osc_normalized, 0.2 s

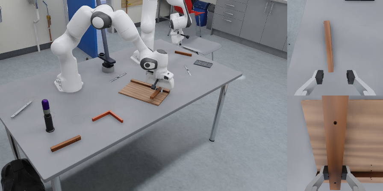R 522 54 49, 1 0 -100, -94 -34 -1, 22. L 119 711 92, 29 7 -96, 34 -94 3, 46. Camera 1582 -1088 986, -61 58 -54, 67 74 4

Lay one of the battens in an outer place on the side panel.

[-0.001, 0.001, 0.000, 0.000, 0.000, 0.001, 1.00, -0.099, 0.020, -0.089, 0.024, 0.036, 0.073, -0.16]
